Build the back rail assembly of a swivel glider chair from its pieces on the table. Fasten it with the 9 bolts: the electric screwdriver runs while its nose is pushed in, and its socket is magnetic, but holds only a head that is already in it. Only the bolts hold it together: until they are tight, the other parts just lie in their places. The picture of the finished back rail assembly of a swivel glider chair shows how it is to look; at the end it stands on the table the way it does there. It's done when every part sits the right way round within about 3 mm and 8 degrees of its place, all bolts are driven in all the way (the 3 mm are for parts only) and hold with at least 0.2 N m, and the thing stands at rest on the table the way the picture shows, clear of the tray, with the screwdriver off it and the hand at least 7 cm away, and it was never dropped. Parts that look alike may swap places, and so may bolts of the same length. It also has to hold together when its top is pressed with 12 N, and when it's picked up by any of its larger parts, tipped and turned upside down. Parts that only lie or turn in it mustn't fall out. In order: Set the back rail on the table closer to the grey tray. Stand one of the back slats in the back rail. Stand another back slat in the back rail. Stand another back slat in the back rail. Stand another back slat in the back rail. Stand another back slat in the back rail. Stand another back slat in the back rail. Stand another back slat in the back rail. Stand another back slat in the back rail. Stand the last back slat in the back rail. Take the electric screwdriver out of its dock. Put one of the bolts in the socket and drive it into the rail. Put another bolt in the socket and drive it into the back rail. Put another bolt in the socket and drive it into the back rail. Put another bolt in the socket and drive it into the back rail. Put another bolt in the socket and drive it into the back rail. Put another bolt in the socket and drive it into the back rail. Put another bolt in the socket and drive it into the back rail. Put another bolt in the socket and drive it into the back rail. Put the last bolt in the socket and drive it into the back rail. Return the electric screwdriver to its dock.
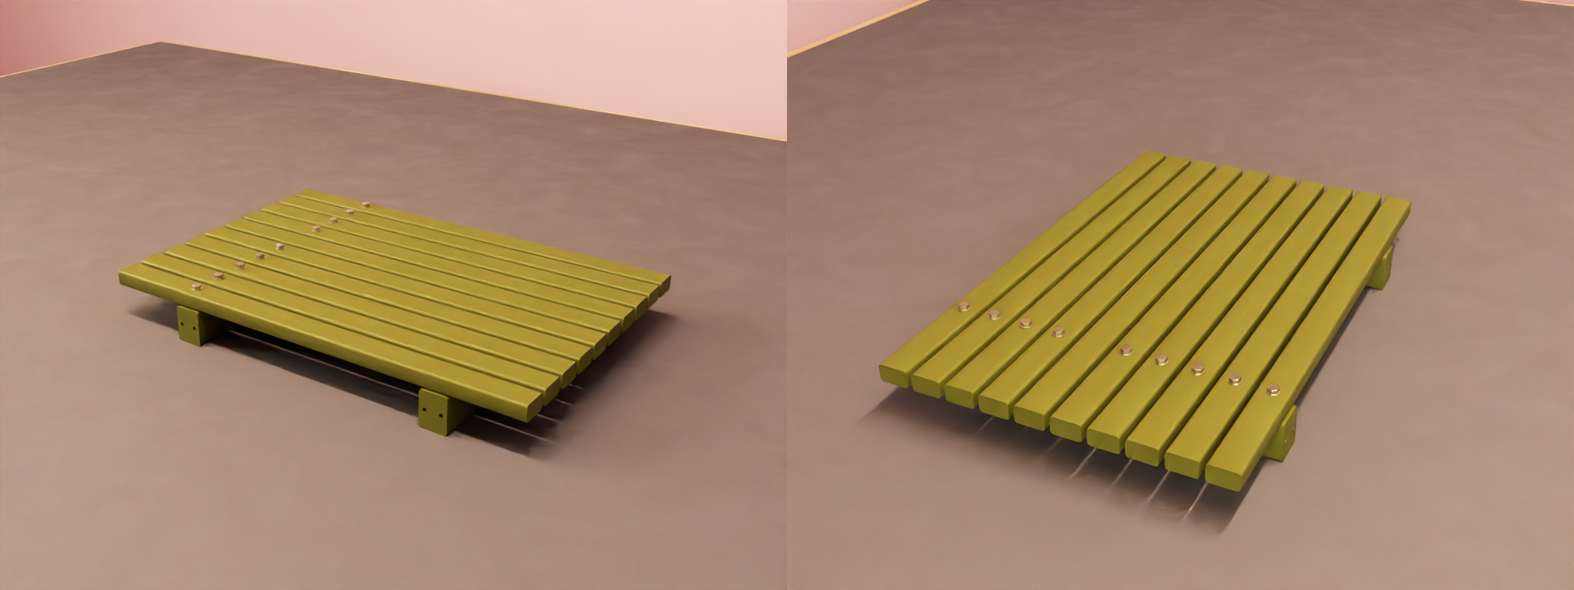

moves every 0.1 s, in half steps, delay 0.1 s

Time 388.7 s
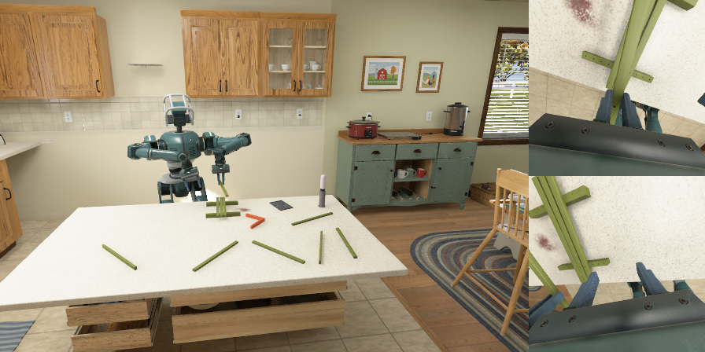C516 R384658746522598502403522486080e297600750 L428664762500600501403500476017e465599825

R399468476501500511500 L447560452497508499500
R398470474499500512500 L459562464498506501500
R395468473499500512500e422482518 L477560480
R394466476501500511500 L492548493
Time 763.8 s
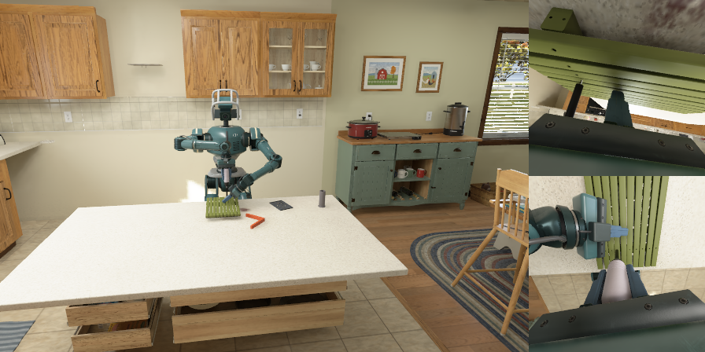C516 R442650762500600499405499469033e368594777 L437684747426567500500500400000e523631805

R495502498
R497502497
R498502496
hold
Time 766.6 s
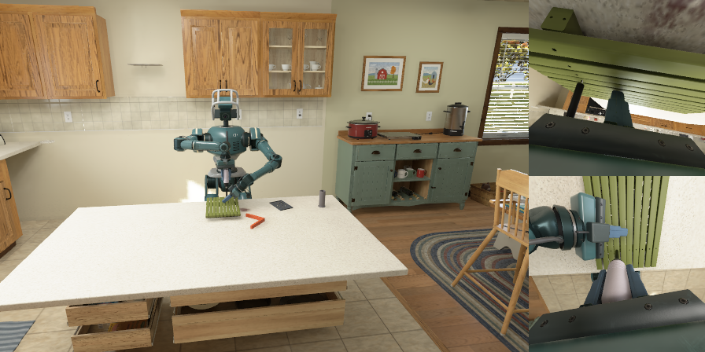C516 R442651762500600499405500469033e368595777 L437684747426567500500500400000e523631805

hold
hold
hold
hold
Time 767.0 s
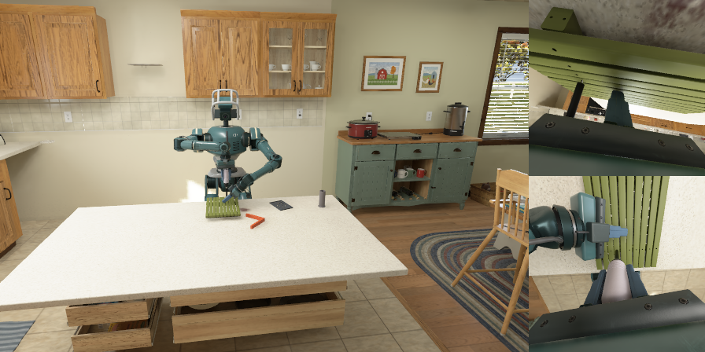C516 R442651762500600499405500469033e368595777 L437684747426567500500500400000e523631805

hold
Re501538497
R500508500
hold
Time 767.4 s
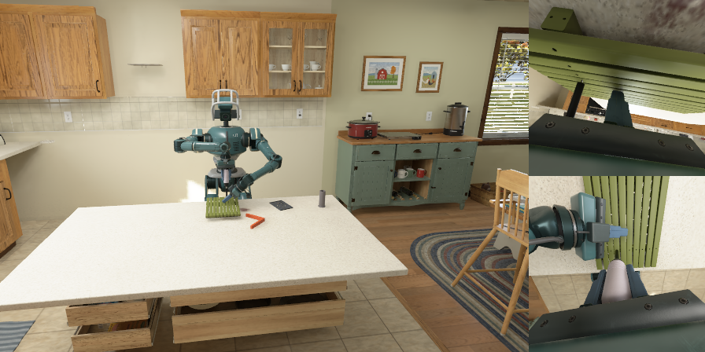C516 R442651762500600500405500469033e368600777 L437684747426567500500501400000e523631805

hold
R500508500
hold
R500510500
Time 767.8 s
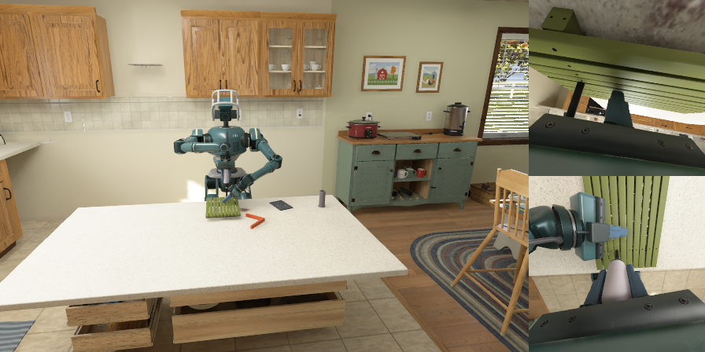C516 R442651762500600500405500469033e368600777 L437683747426567500500500400000e523631805

hold
hold
hold
hold
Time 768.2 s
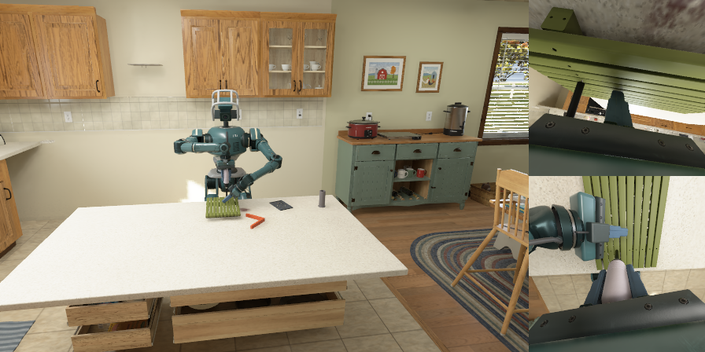C516 R442652762500600500405500469033e368600777 L437684747426567500500500400000e523631805

R500508500
hold
R500510500
hold
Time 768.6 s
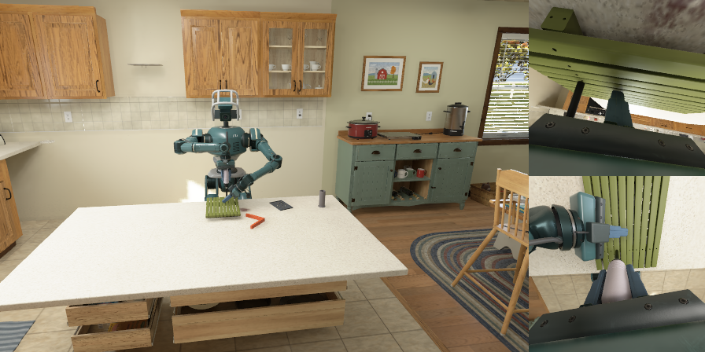C516 R442652762500600500405500469033e368600777 L437684747426567500500500400000e523631805

hold
hold
hold
hold
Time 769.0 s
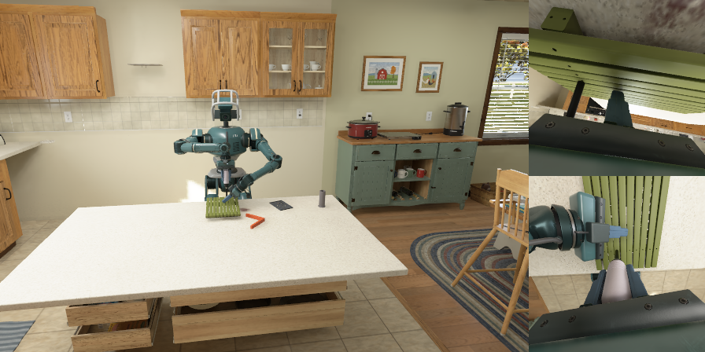C516 R442652762500600500405500469033e368600777 L437683747426567500500500400000e523631805

hold
R500510500
hold
R500508500
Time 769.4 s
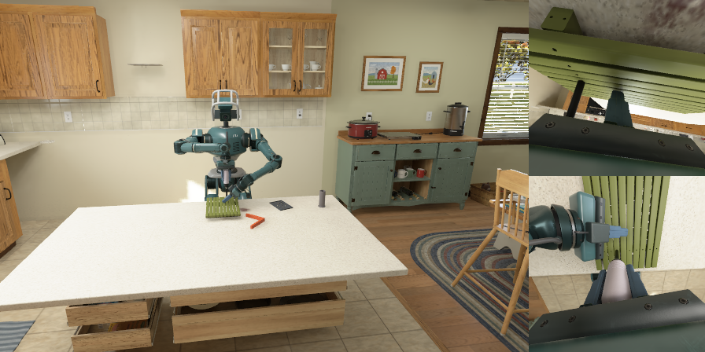C516 R442652762500600500405500469033e368600777 L437683747426567500500500400000e523631805

hold
R500508500
hold
hold
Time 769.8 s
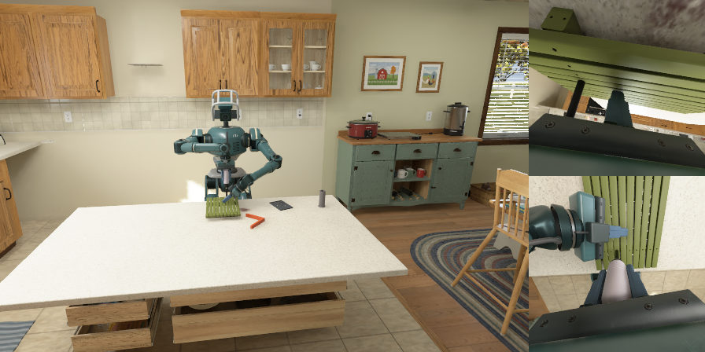C516 R442652762500600500405500469033e368600777 L437683747426567500500500400000e523631805

hold
R500510500
hold
R500508500
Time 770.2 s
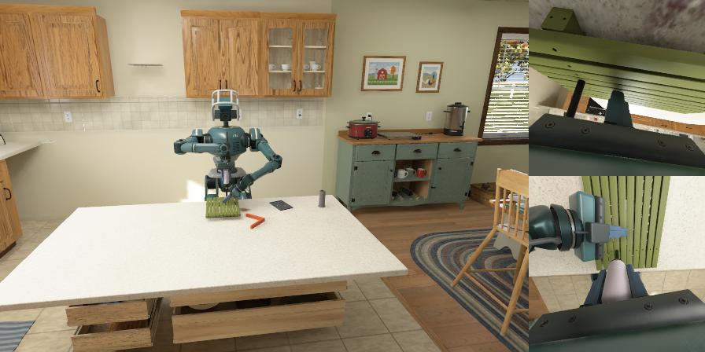C516 R442653762500600499405500468033e368600777 L437683747426567500500500400000e523631805

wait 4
R500510500
hold
R500508500
hold
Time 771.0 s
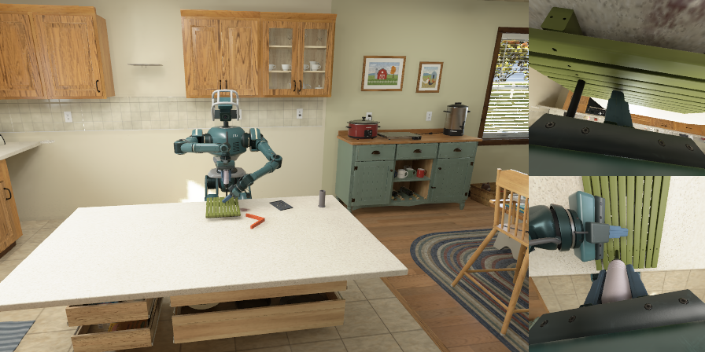C516 R442653762500600500405500469033e368600777 L437683747426567500500500400000e523631805

hold
hold
hold
Re502540499
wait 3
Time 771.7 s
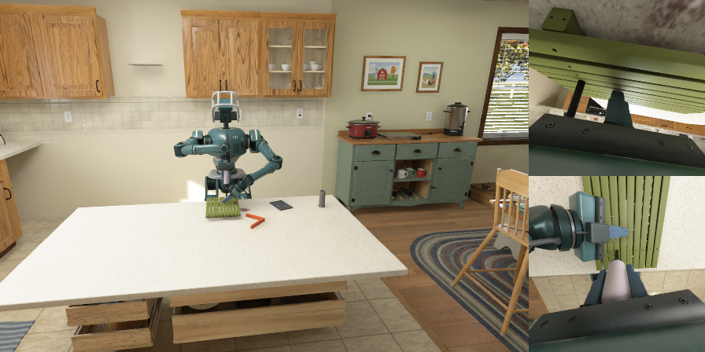C516 R442652762500600500405500469033e368605777 L437683747426567500500500400000e524632805

hold
hold
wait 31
R500506500
R500500500
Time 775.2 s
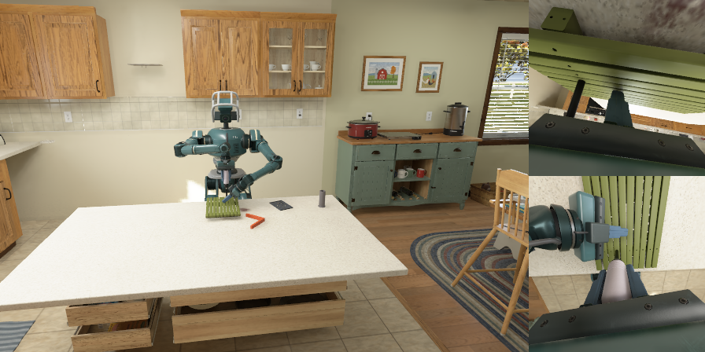C516 R442653762500600500405500469033e368605777 L437683747426567500500500400000e524632805

R501492502 L497502499
R500488500
R500486500
R500480500 L500502500499500498500
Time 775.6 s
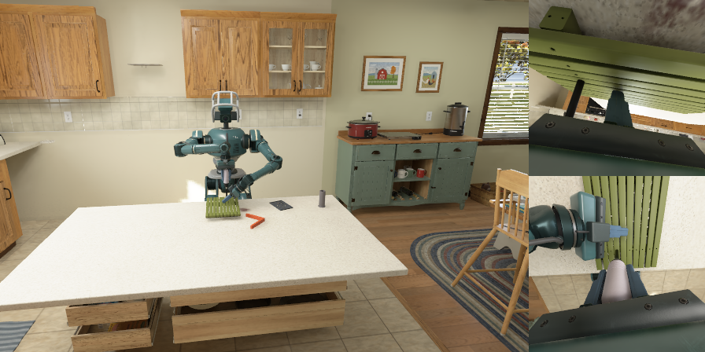C516 R442651762500600500405500469033e368604777 L437684747425567500500501400000e524632805

R500482500 L501496502
L501482502
L512468503499502498514
L539464509494506492511
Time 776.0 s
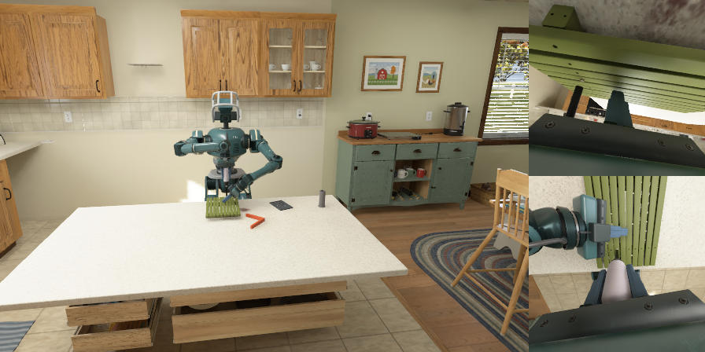C516 R442649762500600500405500469033e368603777 L437681747426567500500500400000e525630805

R503494501 L571470511490510483500
R505484502 L598488517487514475500
R509468505 L613502516486516474500
R514444507 L617510519488518473500
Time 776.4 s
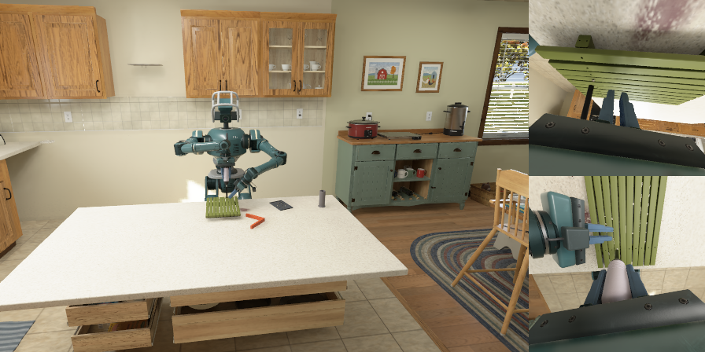C516 R442647762500600500405500469033e369601777 L453677750436577500492493401011e536623810

R520424511 L617508519488520473500
R526410513e530434508 L615506516487522471500
R528412514e531422514 L613506512489522472500
R526422513e526424519 L612504510491520471500e532470527
